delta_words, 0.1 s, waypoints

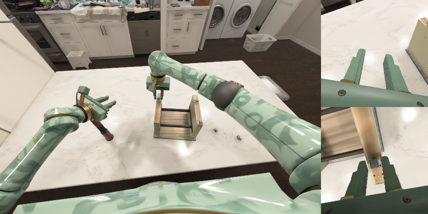R -10 466 426, 0 100 -2, -100 0 7, 24. L -234 404 345, 30 49 82, 84 27 -47, 32. Base. Camera 679, 0 79 61, 100 0 0

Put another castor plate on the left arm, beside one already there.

R up 44 tipaway 1 cw 10 tipleft 1 open 5 L left 60 up 19 away 4 tipnear 12 ccw 1 tipright 7
